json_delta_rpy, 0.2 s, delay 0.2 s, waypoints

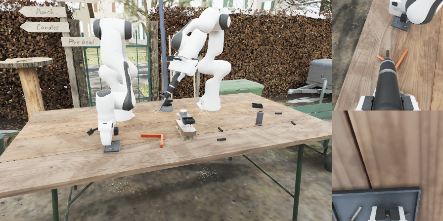R 456 -466 25, -5 1 -100, -98 18 5, 6. L 468 -90 354, 15 -54 -83, -97 -24 -2, 33. Camera 1521 -467 575, -90 27 -34, 29 96 0

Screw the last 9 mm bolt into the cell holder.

{"right": {"position": {"x": 9.9, "y": -3.5, "z": -7.8}, "rotation": {"roll": 0.0, "pitch": 0.0, "yaw": 5.5}}, "left": {"position": {"x": -0.2, "y": 0.5, "z": 1.0}, "rotation": {"roll": 0.3, "pitch": 0.2, "yaw": 0.0}, "grip": 0.29}}
